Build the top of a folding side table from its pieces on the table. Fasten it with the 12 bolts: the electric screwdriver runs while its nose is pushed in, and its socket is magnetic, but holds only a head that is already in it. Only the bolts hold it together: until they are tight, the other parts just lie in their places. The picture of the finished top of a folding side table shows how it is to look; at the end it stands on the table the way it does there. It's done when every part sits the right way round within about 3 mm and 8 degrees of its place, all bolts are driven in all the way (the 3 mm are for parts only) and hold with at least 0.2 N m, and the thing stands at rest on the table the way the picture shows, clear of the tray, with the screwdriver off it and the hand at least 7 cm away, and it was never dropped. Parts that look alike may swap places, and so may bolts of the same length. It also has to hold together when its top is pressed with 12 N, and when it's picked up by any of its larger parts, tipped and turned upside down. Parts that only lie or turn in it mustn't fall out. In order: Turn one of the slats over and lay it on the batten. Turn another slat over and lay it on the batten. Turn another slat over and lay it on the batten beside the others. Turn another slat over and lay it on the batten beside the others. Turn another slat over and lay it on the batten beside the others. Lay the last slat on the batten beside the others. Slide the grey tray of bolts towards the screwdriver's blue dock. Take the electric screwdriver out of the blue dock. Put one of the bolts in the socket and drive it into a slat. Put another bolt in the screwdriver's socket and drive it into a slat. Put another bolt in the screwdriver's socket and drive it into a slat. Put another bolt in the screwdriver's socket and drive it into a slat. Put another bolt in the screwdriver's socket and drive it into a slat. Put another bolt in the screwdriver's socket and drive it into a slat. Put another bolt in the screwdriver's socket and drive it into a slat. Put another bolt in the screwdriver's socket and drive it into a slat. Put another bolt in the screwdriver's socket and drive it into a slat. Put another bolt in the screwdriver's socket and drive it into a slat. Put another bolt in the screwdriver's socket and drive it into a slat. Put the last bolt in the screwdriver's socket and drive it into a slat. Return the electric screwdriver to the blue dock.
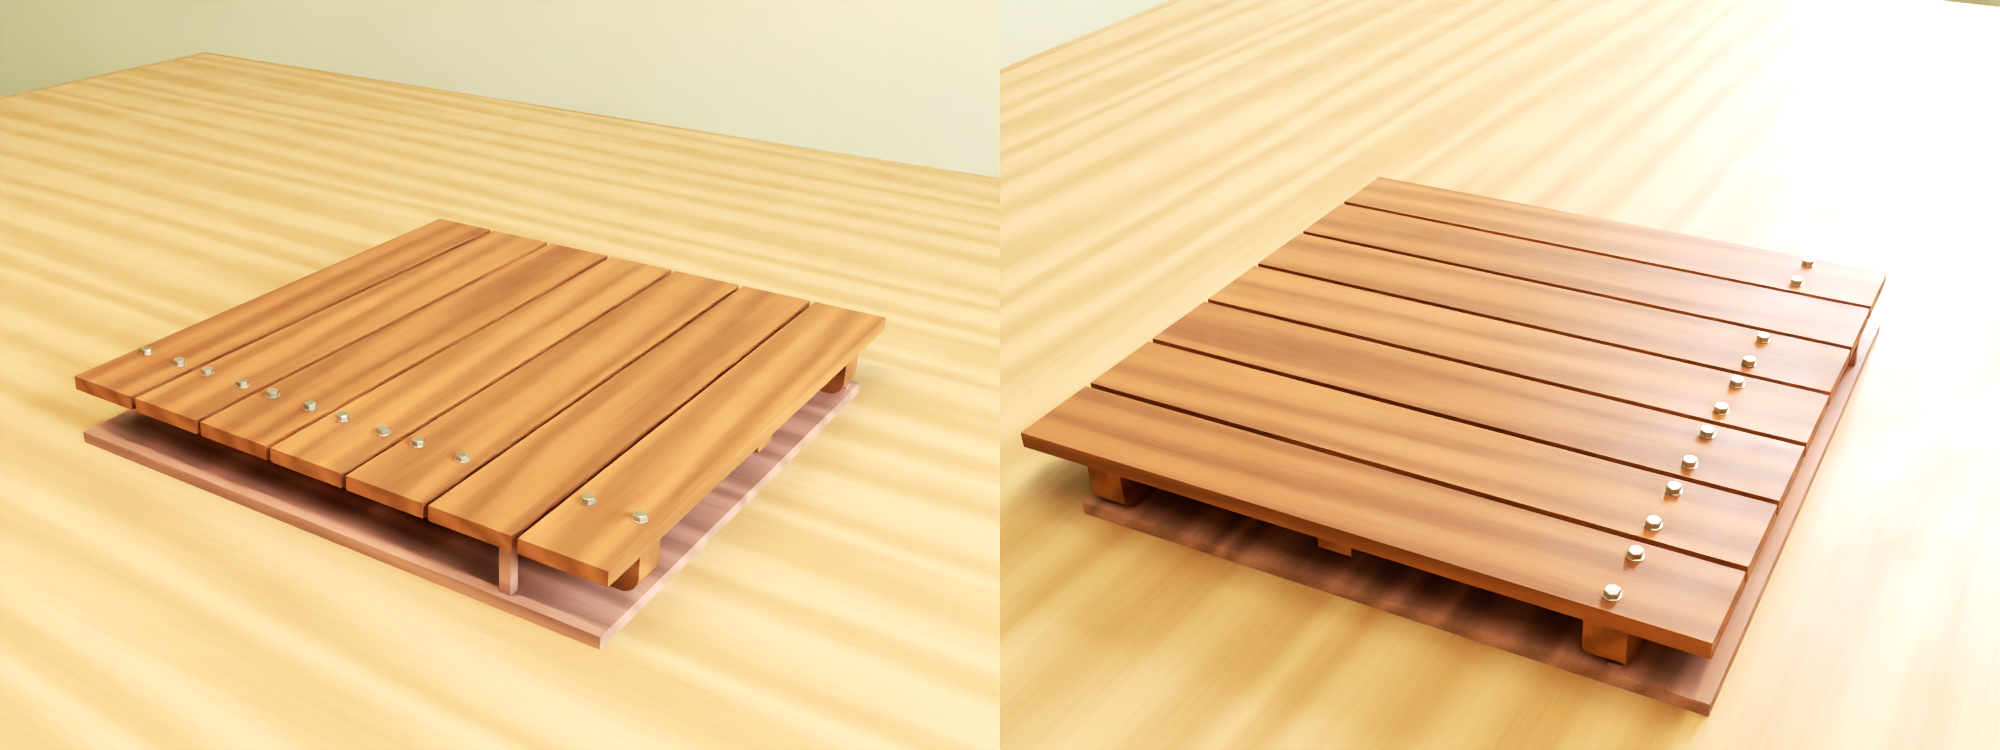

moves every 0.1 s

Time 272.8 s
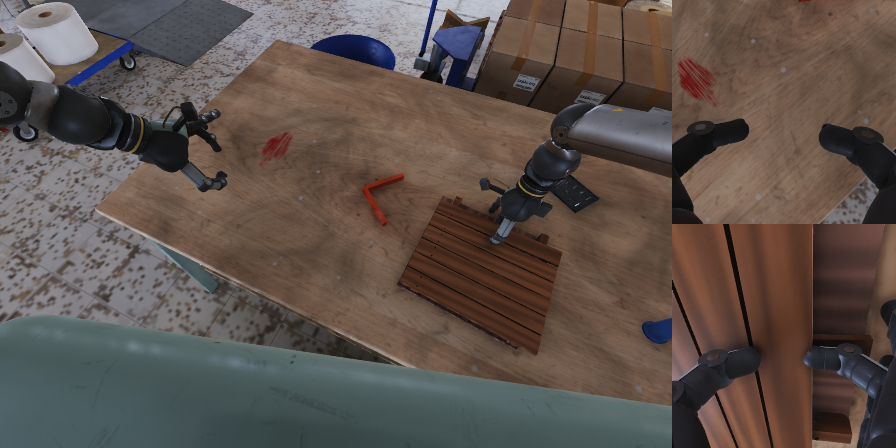C559 R602670347492599487551515584028t500474630i523578645m500520629r477584643e621559293 L444617358556576533529520406049t500534629i523397629m500468631r477398629e359556273

Rt500519489m500478489
Rt500520488m500478489
Rt500509497m500486494
R498502495500500500500t500503503m500489496
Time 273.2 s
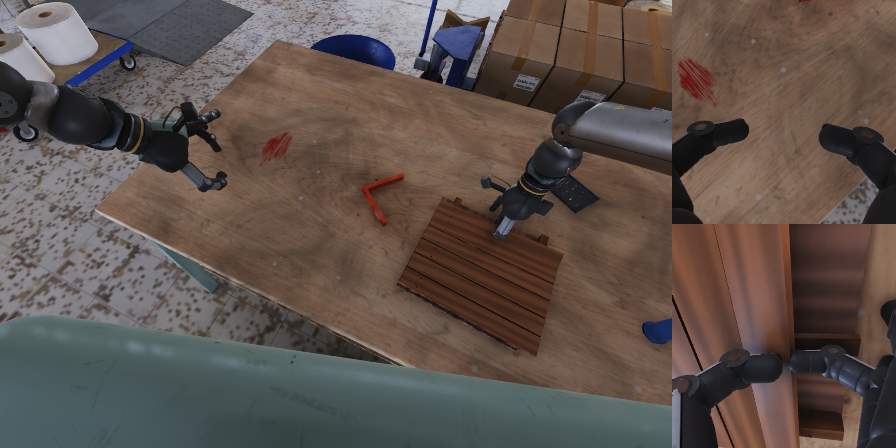C559 R602669347492599487551515584003t500490621i523578645m500510625r477584643e620559293 L444618358556576533529520406049t500534629i523397629m500468631r477398629e359556273

Rt500499505m500492497
R499500496t500496505m500496498
Rt500498505m500494498
Rt500497505m500496499
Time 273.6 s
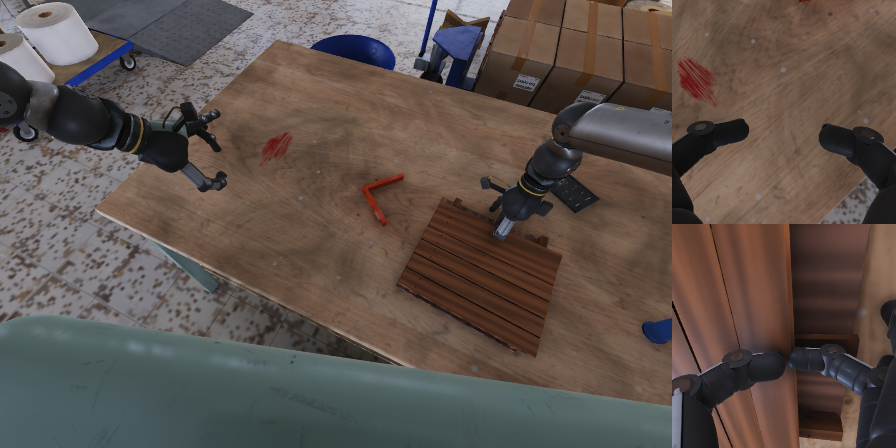C559 R602669347492599487551515584001t500491623i523578645m500510629r477584643e621559293 L444618357556576533529520406049t500534629i523397629m500468631r477398629e359556273

R499501498t500497505i500501500m500497499r500505497
R499501499i500504498m500498499r500507496
R499500500t500496504i500508496r500508494
R498500501i500510495m500499499r500508494
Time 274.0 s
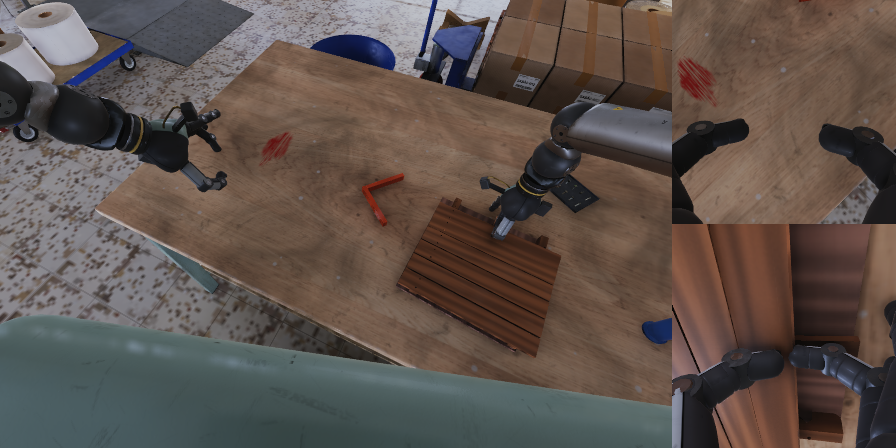C559 R602670347492599487551515584003t500491625i523581644m500511631r477588640e620559294 L444618358556576533529520406049t500534629i523397629m500468631r477398629e359556273

R498500501t500497504i500511494m500498499r500508494
R499500501i500509494r500509494
R500500501i500507495r500508494
R500500501i500506495r500507495
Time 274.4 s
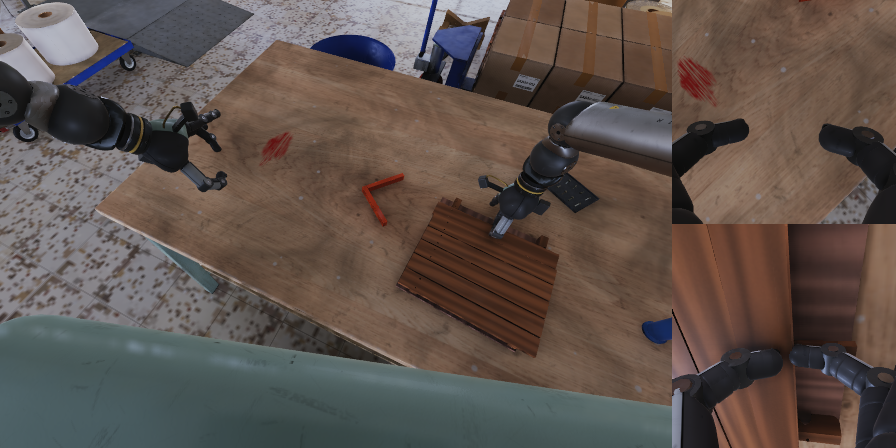C559 R601670348492599487551515584004t500490626i523592637m500511632r477596635e619559295 L444618358556576533529520406049t500534629i523397629m500468631r477398629e359556273

Rt500491503i500505496m500506498
R500500500i500504497r500502498
Ri500503498r500502498
Rt500497502i500505496m500501501r500504496
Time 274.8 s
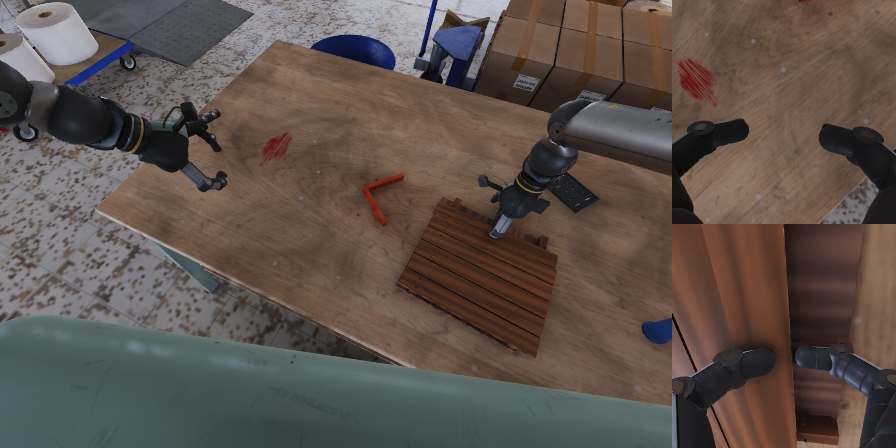C559 R601669349492599487551515584015t500484627i523598633m500516630r477597634e619559295 L444618358556576533529520406049t500534629i523397629m500468631r477398629e359556273

Rt500495502i500505496m500502501r500507494e502522495
hold
Rt500495502r500504496
hold
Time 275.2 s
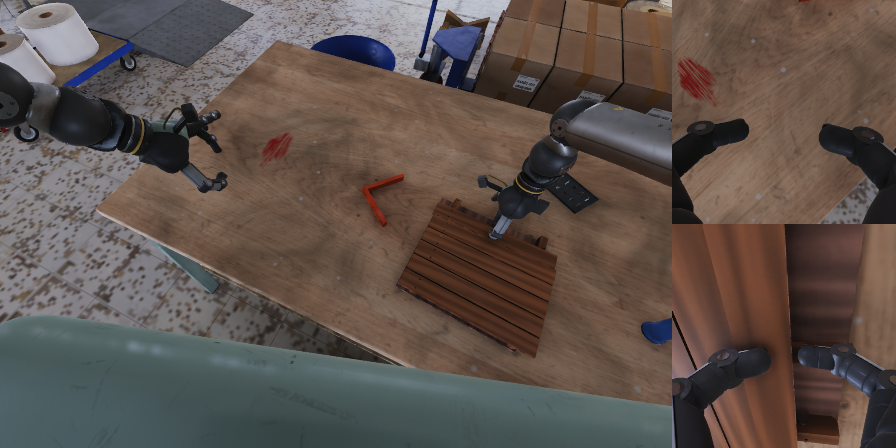C559 R601670349492599487551515584019t500481628i523603629m500518631r477602629e620565293 L444618358556576533529520406049t500534629i523397629m500468631r477398629e359556273

hold
Rr500501499
hold
hold
Rt500497503
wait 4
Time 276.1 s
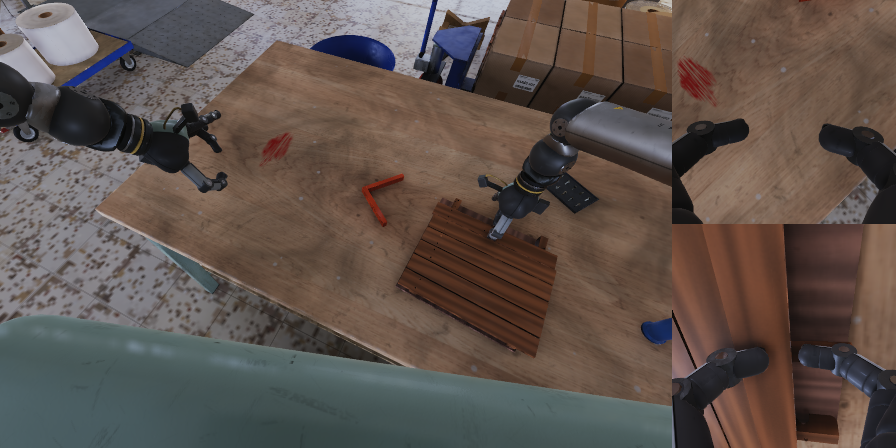C559 R601670349492599487552515584020t500480629i523603629m500518631r477603629e620565293 L444618358556576533529520406049t500534629i523397629m500468631r477398629e359556273

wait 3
R501501498
R500499499
hold
R500500499t500498502
Rt500499502
Rt500499501
hold
Rt500495501m500504500
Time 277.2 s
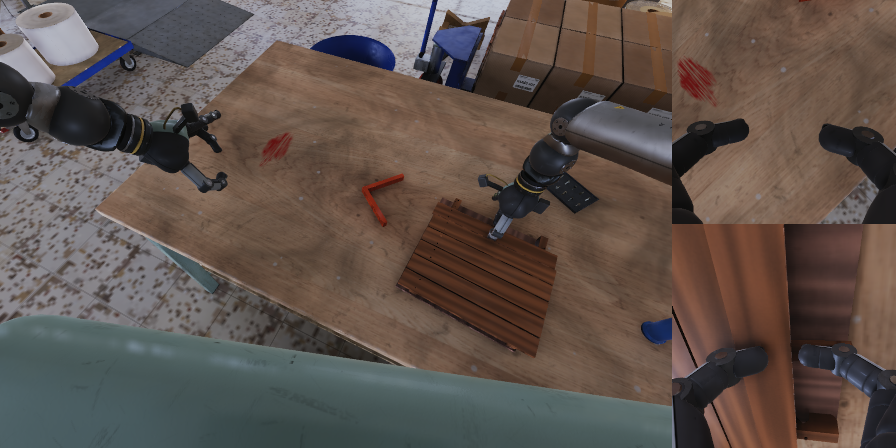C559 R601669349492599487551515584021t500479630i523603629m500518631r477603629e620565293 L444618358556576533529520406049t500534629i523397629m500468631r477398629e359556273

Rt500491501m500507500
Rt500486500m500510500
Rt500483501m500510500
Rt500485500
